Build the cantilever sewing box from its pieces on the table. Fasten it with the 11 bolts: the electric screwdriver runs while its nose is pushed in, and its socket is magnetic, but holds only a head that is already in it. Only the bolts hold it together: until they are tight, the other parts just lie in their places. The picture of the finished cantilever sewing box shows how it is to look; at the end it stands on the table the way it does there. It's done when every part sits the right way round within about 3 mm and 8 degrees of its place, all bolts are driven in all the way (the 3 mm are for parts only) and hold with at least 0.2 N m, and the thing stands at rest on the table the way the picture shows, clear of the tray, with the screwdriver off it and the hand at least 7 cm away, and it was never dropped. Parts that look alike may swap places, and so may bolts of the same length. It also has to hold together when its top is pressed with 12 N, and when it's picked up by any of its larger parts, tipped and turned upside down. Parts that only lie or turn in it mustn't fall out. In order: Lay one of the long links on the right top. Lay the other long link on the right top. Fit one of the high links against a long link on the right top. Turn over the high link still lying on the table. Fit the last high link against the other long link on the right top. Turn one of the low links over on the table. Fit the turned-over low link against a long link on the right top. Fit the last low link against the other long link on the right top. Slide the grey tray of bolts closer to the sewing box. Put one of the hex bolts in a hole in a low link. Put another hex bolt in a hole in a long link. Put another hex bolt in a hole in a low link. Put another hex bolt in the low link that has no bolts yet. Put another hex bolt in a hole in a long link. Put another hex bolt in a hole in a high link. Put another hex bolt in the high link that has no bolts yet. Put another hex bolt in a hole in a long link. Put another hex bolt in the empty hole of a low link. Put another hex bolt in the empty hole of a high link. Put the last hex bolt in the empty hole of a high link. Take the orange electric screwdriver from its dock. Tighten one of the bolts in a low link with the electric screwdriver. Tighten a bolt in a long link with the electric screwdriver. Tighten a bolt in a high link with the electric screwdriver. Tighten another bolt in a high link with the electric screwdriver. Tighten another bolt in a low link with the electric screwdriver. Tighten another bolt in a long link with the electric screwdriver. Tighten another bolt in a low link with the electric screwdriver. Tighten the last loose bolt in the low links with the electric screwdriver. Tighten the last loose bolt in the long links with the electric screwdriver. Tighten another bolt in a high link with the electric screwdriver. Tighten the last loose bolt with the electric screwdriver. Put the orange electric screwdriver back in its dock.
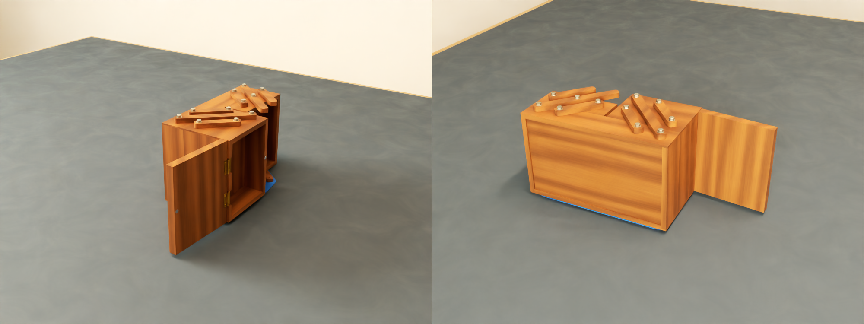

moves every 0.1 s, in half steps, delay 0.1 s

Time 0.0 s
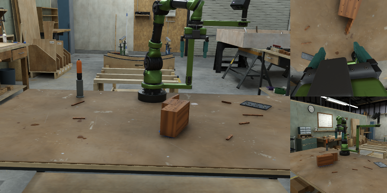C514 R561537590500600501400500502094e525482659

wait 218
R506496499500496500500
R514490500500490500476
R531504501497480501500
R546530500496470499500
R559554501496462499500
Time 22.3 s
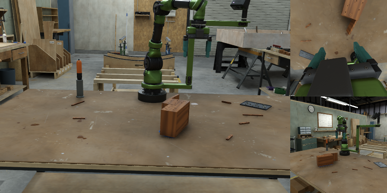C514 R567539590500600499401500488080e526482657

R568566503497458498500
R573570503497456498500
R575572507497454498500
R576570508497454498500
R576568508497456498500
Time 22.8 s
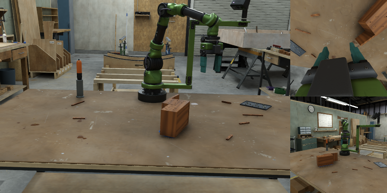C514 R584555591502600497412500453070e532484652

R578566509495456497500
R580564513495456497500
R579562515498458496500
R580562513498460496500
R584562515498460496500
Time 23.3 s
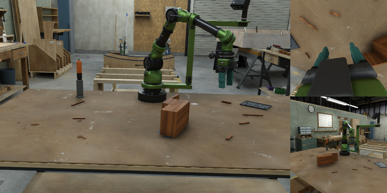C514 R605573594506600496437500422070e542490643

R583562517498460496500
R582560522498460496500
R580560525498460496500
R577558528499462494500
R576556527499464494500
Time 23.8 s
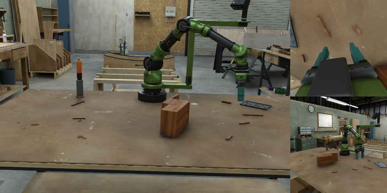C514 R626590600510600498470501405070e556502635

R569552527498468496500
R556548521498474496500
R540542515499482497500
R523536508501490498500
R509524504501494498500
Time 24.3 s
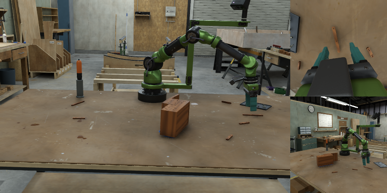C514 R641604606513599500494501400070e568515631

R502510501
R500502500
hold
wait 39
R503504499499500504460
R506510502499500512460
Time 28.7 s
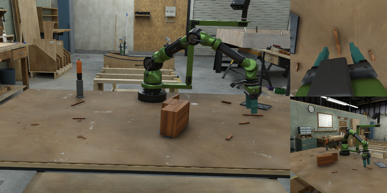C514 R642605606513599500495501400070e568516631

R508514503500500514460
R511516502502500516500
R509516501500502514462
R505514503
R502512501499500504500
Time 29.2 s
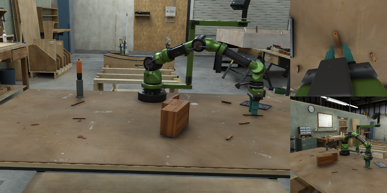C514 R644609607500600501495501400030e575524633

R501512498
R502508501
hold
hold
R500500500500500500478
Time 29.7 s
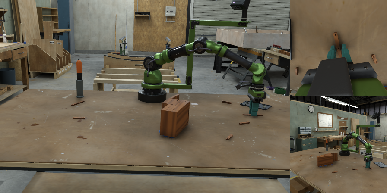C514 R644611607499600500495500400023e577527633

hold
hold
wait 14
R500494500
R500486500
R497472498
